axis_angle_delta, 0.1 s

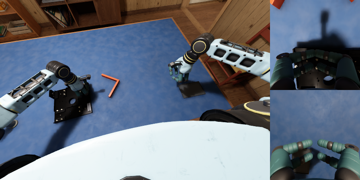R 386 -304 865, -2 21 -98, 99 10 0, 9, tips 19 -13 109, 19 13 109, -19 13 109, -19 -13 109. L 464 222 778, 1 -12 -99, -100 -8 0, 0, tips 19 5 108, 19 -6 108, -19 -11 109, -19 12 109. Base. Camera 114 -14 1368, 43 -10 -90, -22 -97 0

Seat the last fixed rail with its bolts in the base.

right position: 0.0 0.0 0.0; gripper: 0.9; thumb: 0.0 0.0 0.0; index: 0.0 -0.1 0.0; middle: 0.0 0.0 0.0; ring: 0.0 0.0 0.0
left position: 0.0 0.0 0.0; thumb: 0.0 -0.6 -0.5; index: 0.0 1.0 -0.8; middle: 0.0 1.2 -0.9; ring: 0.0 -1.2 -0.9
base: 0.0 0.0 0.0
